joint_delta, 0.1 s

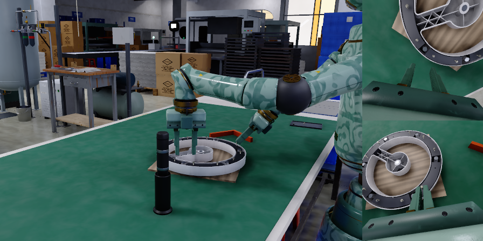R joints 57 -4 -76 96 49 -125 120, 481 91 69, 64 1 -77, 2 -100 0, 6. L joints 79 39 -62 64 108 -117 -9, 612 341 97, -1 1 -100, -93 -36 1, 38. Torso joints 259. Base. Camera 362 1194 417, 29 -92 -25, -95 -30 1

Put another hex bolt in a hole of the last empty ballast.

R500499496494495508498494 B500500500
